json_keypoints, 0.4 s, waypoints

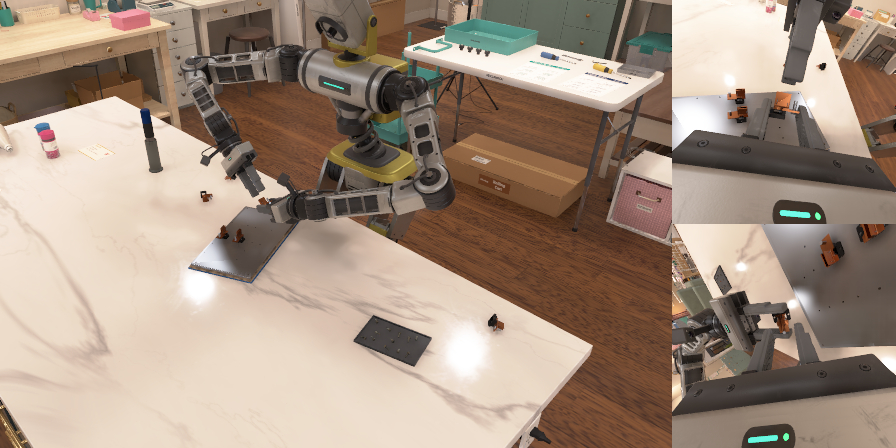R 376 -45 906, 1 70 -72, 0 -72 -70, 29. L 376 -7 872, -1 -93 -36, -100 0 1, 35. Base. Camera 1246 1035 1683, -62 -56 -54, -67 74 0
{"right": {"points": [375.3, -128.7, 992.3, 376.1, -27.7, 923.1, 376.1, -62.9, 889.0]}, "left": {"points": [377.1, 105.2, 915.0, 348.6, -6.8, 872.6, 403.8, -7.1, 872.0]}, "base": [0.0, 0.0, 0.000]}

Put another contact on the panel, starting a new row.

{"right": {"points": [375.2, -128.5, 992.1, 376.0, -28.5, 921.9, 376.0, -61.6, 889.9]}, "left": {"points": [376.6, 98.4, 911.5, 351.2, -13.8, 869.3, 401.1, -13.9, 869.0]}, "base": [0.0, -0.1, 0.000]}
